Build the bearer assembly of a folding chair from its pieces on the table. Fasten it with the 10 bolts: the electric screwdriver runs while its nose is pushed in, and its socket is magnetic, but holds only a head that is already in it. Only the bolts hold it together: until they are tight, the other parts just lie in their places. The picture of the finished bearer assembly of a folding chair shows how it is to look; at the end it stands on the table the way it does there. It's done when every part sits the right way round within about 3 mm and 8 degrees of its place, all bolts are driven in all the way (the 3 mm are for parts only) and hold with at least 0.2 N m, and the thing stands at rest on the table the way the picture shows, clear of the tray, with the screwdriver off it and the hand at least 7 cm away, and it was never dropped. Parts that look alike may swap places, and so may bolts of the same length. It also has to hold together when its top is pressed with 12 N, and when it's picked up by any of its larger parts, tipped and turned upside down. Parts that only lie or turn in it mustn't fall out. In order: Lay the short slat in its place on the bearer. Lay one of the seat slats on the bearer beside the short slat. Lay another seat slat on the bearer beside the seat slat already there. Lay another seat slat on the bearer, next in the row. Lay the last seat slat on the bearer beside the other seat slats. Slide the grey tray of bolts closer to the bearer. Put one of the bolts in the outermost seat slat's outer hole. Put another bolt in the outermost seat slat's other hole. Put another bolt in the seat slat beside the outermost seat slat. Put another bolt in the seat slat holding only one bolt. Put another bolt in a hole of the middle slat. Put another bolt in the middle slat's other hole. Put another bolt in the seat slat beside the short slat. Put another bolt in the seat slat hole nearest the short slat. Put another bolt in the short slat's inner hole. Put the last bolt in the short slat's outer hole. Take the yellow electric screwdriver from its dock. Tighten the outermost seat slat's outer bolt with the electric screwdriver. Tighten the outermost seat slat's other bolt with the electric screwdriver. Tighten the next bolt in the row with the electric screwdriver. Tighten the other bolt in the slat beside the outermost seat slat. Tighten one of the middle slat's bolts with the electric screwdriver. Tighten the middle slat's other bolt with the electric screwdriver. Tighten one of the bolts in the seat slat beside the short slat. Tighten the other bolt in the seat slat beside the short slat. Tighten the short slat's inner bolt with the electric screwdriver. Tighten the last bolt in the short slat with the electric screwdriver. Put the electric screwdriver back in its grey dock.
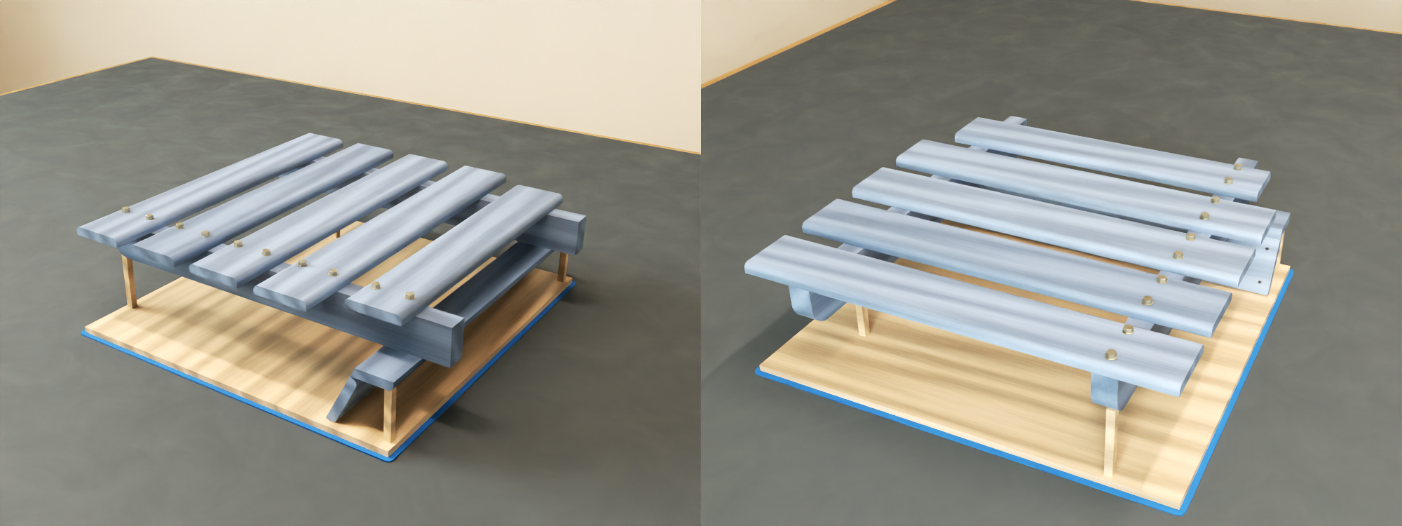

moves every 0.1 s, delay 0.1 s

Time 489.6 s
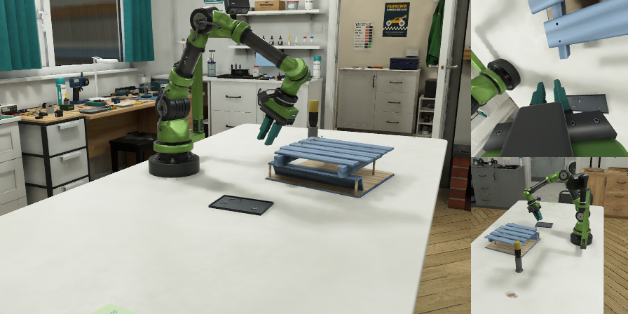C514 R517578592458589520561544434020e480491609

R472512462486517515500
R473515463485517515500
R475518464484517515500
R477522465484516514500
R478525466483515514500
